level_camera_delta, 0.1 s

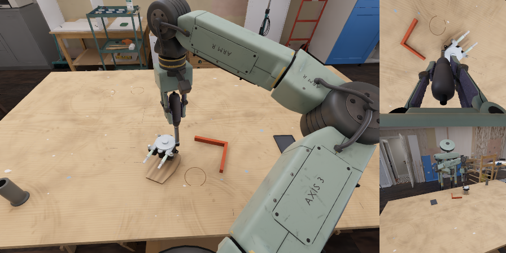R -41 342 423, -1 100 0, -91 0 -41, 31. Base. Camera 555, 0 68 73, 100 0 0

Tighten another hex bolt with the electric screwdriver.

R500505500500500500484
